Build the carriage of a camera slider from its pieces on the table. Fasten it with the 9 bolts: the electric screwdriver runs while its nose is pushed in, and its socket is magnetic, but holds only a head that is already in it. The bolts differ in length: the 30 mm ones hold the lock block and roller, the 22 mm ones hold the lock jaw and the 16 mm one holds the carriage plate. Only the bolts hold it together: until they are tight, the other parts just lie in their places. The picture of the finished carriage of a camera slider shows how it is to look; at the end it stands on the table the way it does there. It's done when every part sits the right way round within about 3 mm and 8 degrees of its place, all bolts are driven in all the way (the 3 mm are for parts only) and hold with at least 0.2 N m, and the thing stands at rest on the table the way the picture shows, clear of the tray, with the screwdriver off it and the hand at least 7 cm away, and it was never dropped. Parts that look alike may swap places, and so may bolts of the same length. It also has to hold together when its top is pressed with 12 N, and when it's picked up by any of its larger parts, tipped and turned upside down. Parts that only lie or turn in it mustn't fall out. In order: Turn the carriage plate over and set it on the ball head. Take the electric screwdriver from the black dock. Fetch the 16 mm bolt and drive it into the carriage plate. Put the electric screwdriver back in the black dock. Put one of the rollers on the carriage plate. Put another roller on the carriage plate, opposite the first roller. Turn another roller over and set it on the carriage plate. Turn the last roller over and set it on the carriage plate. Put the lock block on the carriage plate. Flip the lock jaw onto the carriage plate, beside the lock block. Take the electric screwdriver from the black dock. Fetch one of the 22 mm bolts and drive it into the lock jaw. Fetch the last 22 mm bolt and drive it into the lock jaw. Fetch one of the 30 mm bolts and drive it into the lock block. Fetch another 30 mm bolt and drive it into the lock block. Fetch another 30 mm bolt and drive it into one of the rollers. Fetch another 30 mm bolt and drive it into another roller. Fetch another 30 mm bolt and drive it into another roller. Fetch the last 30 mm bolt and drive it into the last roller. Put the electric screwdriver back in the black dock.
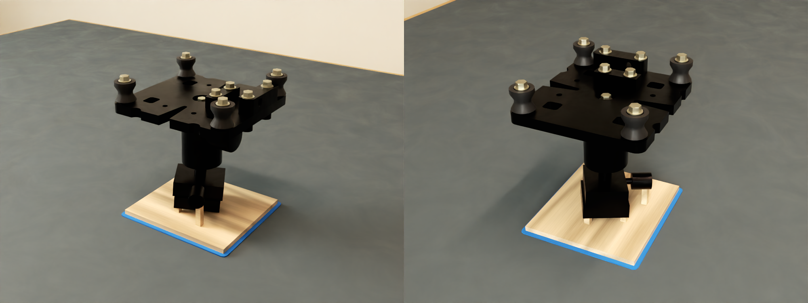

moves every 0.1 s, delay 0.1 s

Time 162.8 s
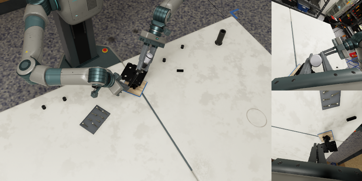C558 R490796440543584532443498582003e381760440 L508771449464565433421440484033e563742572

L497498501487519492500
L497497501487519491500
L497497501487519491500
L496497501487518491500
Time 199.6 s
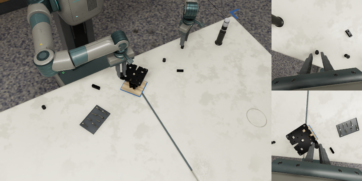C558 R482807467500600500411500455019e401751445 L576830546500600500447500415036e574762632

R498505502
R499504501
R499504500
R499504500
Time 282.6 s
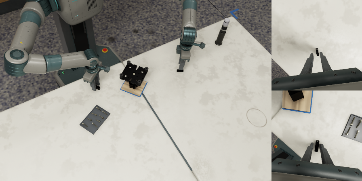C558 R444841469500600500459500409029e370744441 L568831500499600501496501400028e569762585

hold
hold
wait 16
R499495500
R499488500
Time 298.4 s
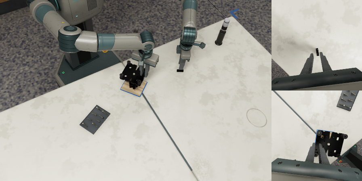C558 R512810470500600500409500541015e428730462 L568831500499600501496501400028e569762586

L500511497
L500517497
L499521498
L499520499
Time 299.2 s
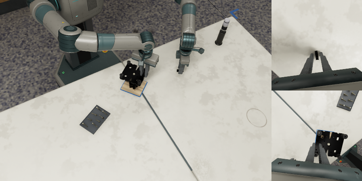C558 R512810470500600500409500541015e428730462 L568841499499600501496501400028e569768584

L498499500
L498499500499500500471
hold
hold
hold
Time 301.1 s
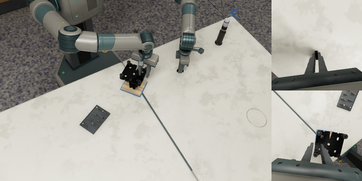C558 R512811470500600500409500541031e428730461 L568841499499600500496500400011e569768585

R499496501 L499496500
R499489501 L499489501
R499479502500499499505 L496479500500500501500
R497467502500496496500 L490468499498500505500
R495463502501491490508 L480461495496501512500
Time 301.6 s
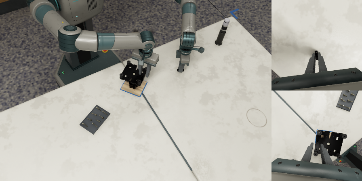C558 R512805471501600500408501540036e427727462 L567836499498600499496499400011e569765585

R492468503501484481500 L468459492493502521500
R490475505502478473506 L457460488491504529500
R488481507501474469500 L452462486489504534500
R487482508500473467505 L450462485488504536500
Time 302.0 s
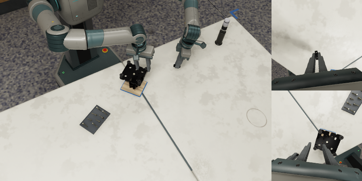C558 R510797471523597503405522522050e408726452 L557824496474596492494490401011e570765587

R486482509498473466500 L451462485487504537500e498519500
R485481508496474465500 L451461486487504537500
R485481507493476465500 L451459486487504536500
R485481507491478464500 L450459486487503536500
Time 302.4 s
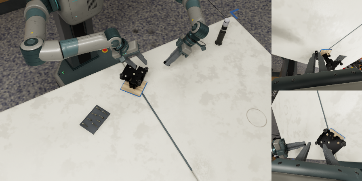C558 R506791474557581513419558492055e382737443 L541811491436575481498473404011e569772588

R485480507489480464500 L451458487486502536500
R484479507488482463504e440545496 L452458488486502536500
R484478508486484462500 L454458490485502536500
R485478509485486462500 L456458490485501536500
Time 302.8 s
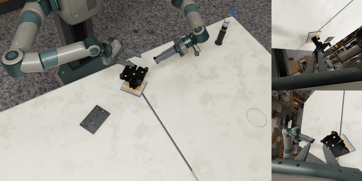C558 R501784476582553521455583467059e361751440 L524796486412539474509459409011e567784587

R489480510485488464497 L458458491486501536500
R495483510487491470500 L462460492487501534500
R505491510492494480500 L469468494489501527500e483539490
R512497509 L479478496492501520500
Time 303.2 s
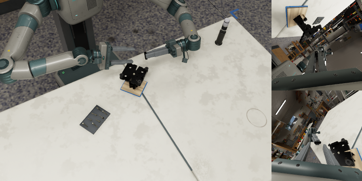C558 R498777479594519527498586448056e352765441 L509781482404493472528451417011e561799585

R512501506 L488488499
R507500504 L495494500
hold
hold
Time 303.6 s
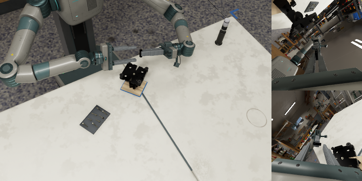C558 R501777480594517528501585448056e355768441 L507778482405482473532451419011e559803584

hold
hold
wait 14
R502500503
R506501504
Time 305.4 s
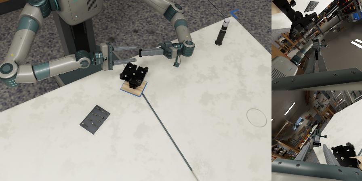C558 R501778480594517528501585448056e355768441 L507778482405483473532451419011e559803584

R510502505
R513503505499501499500
R513502505
R512502504
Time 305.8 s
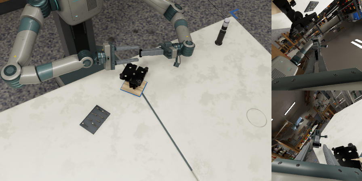C558 R505779481595516528501585448056e359773441 L507778482405483473532451419011e559803584

R508500503500500500500
R504500502
hold
R500499502
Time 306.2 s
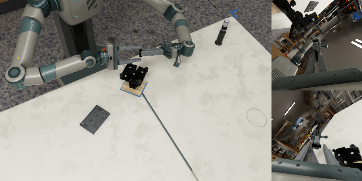C558 R507779482595516528501585448056e362774441 L507778482405483473532451419011e559803584

R500499502500500500470 L499499501
hold
hold
R499499501
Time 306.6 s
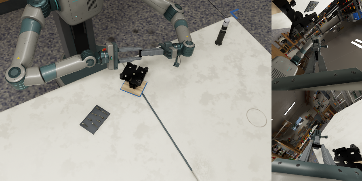C558 R507779482595516528501585448039e362774441 L507778482405483473532451419011e559803584

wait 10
L499499501500500500517
hold
hold
hold
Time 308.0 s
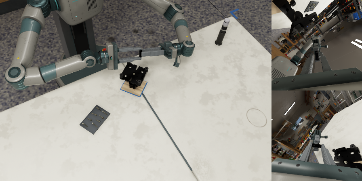C558 R507779482595516528500585448039e362774441 L506778482405483473532451419028e559803584

R500500502 L501499502
R500502501498499504500 L508501504
R500506499495499509500 L518502507
R501511496491498517500e513452496 L530504511500499498505
R501516495487497524500e522447497 L538506516499499495509e509488510
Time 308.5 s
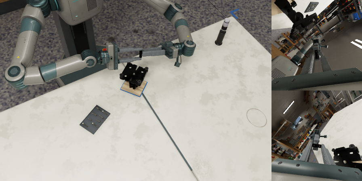C558 R508781481593523528496583445039e363766440 L510779483405483473532451419028e560802585

R500518494485496529500 L545507524499497486500
R497519494484495532500 L548511532499496478509
R496517493484495533500 L550509539500494472500
R495517493484494533500 L550511543500494469507
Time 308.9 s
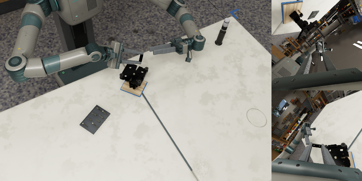C558 R508787479579556525474568431039e374748440 L526782491405499469526445421046e566794595

R495518492484494532500 L551512542500493468500
R496517491485493532500 L552512540500494468504
R495516490486493533500 L554511539500495468500e512464537
R494515490486493533500e567468524 L555511540501497468503
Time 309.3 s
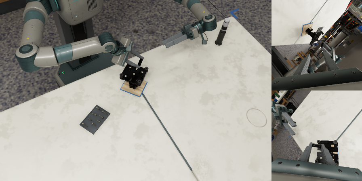C558 R507793476550585517460541418039e393735445 L543787505414533462511438422057e572782611

R494514490487492533500 L556511542501497468500
R494515490487493531500 L556510543502498468500
R495520492489494526500 L556509544503499468500
R496525494492496519500 L556508543504499467500
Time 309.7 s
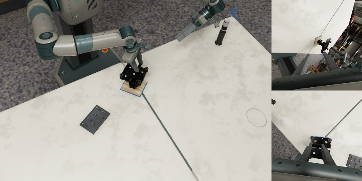C558 R505799472510599505458509410039e414727454 L565791522436566460488440421060e574771623

R497526496495497511500 L557507543504500467500
R497523497 L557506544504500467500
R498513499 L557506544505500468500
R499506500 L557506544507501468500
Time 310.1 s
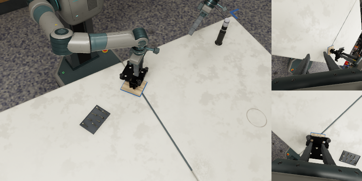C558 R504807471500600501460500408039e421731457 L583794535462585463469451419060e573765633

L557505544508501469500e497487524
R499500500e503500502 L558504545509502469500
L557504546509502469500
L556503545509502469500
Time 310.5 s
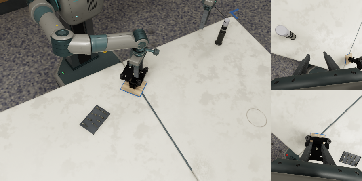C558 R505808471500600500460500408039e421730457 L603796550495596472454473416060e571761643

L553505540508501472500
L549506530507501476500
L538509515505501485500
L525510502
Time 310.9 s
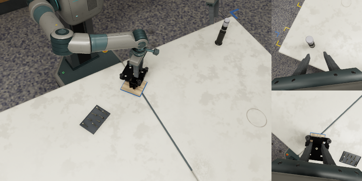C558 R504808471500600500460500408039e421730457 L623799564526595482447498415060e570761650

L512507497501500497500
hold
hold
hold
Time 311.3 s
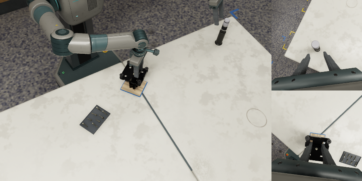C558 R505808471500600501460500408039e421730457 L626801563528594483447500415060e570762648

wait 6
L499499500
hold
hold
hold
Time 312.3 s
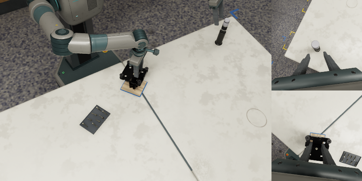C558 R505808471500600501460500408039e421730457 L626801563529594482447500415060e570762648

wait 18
R498501500
R497503499500501500500
R496505498
R497505499
R498504499
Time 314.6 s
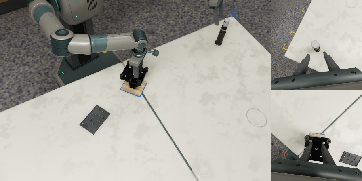C558 R504810470500600501459500409039e420731456 L626801563529594482447500415060e570762648

R498503500
R498503500
hold
R499501500
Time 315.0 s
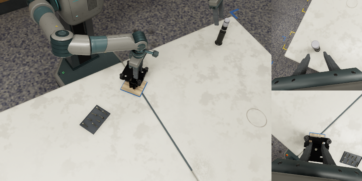C558 R504810470500600501459501409039e420732456 L626801563529594482447500415060e570762648

hold
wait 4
Re502522495
hold
R498501500500500500500
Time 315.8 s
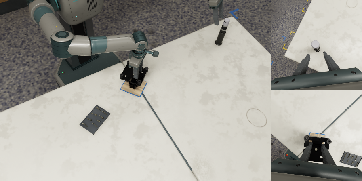C558 R504810470500600501459501409039e420736455 L626801563529594482447500415060e570762648

R498501500
hold
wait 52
R498501500500500500517
hold
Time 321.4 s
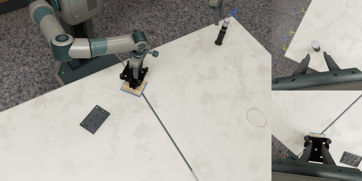C558 R504810470500600501459501409047e420737455 L626801563529594482447500415060e570762648

hold
hold
hold
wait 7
R499493500
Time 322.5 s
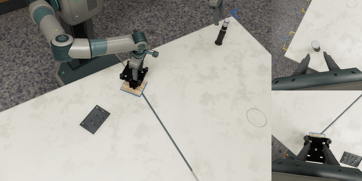C558 R504811470500600501459501409056e420737455 L626801563529594482447500415060e570762648

R498484500500500500493
R495475497500506500500
R490470493500514500486
R481481484499530500500
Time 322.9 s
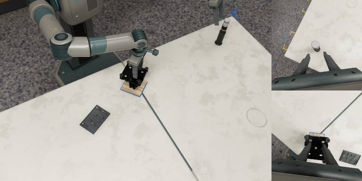C558 R502803469500600501451500413035e419733455 L626801563529594482447500415060e570762648

R473496474499544500489
R466510467500555500500e470498487
R463516465500560500492
R463517465500561500500
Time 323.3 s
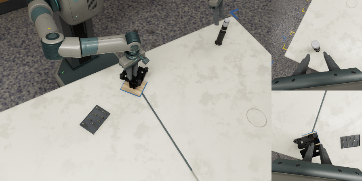C558 R493805459500600500413500451016e408731451 L626801563529594482447500415060e570762648

R464517466500561500494
R463517466500561500500e469502490
R462518466500561500500
R462517466500561500500
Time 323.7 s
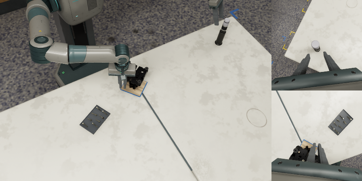C558 R479812446500600500405500531010e397732447 L626801563529594482447500415060e570762648

R462517466500561500500
R463517465500561500500e472503494
R463518465500561500500
R463517466500560500500
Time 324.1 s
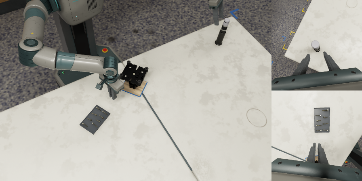C558 R467818434500600501450499586010e386733444 L626801563529594482447500415060e570762648

R462517466499560500500
R462517466499561500500e476505497
R462518466499561500500
R467521469500554500500
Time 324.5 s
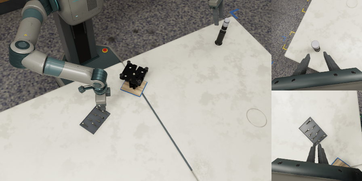C558 R455825422500600500519500598010e376734443 L626801563529594482447500415060e570762648

R473525474500544500500
R483527483500528500500
R491525493499514500500
R497517499499505500500
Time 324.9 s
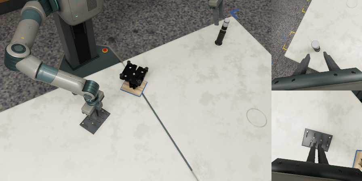C558 R450834417500600500550500587010e372739442 L626801563529594482447500415060e570762648

hold
hold
R499499500
hold
hold
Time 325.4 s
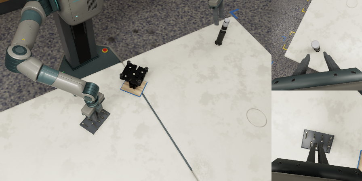C558 R450835417500600500550500586010e373740442 L626801563529594482447500415060e570762648

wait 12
L499499500
L502502497
L507507493
L513514489
L518519487
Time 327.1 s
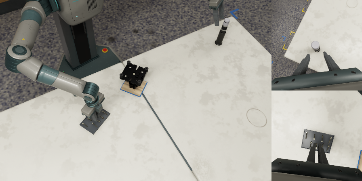C558 R450835417500600500550500586010e373740442 L628803562528594482447500415060e571763646

L520520487
L519518487
L516515490
L512512492
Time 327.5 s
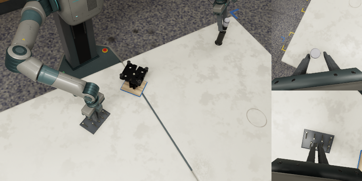C558 R450835417500600500550500586010e373740442 L636811557528594482447500415060e572765640

L507507495
hold
L500499499
hold
